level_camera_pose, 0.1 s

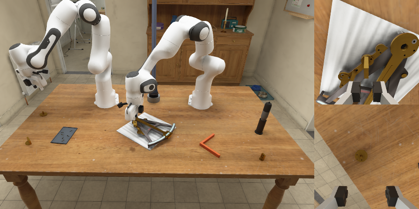R -765 610 1177, 10 99 14, 89 -3 -46, 51. L -127 722 1018, 0 100 0, 29 0 96, 16. Camera 822, 1 53 85, 100 -1 0
R309652544510599514589497454051 L468681504500600500529500596016

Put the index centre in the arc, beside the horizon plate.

R307664544502600509597501475044
